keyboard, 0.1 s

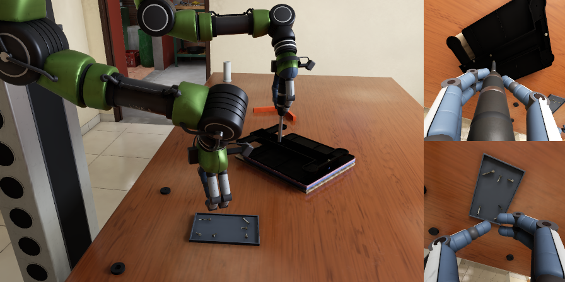R -6 430 616, 0 100 0, 33 0 -94, 10, tips 0 -14 129, 12 13 131, -12 13 131. L 202 344 968, 0 100 0, 16 0 -99, 20, tips 0 19 145, 12 -17 146, -12 -19 146. Base. Camera 511, -1 42 91, 100 2 0

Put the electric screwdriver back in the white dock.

L> r2 x15
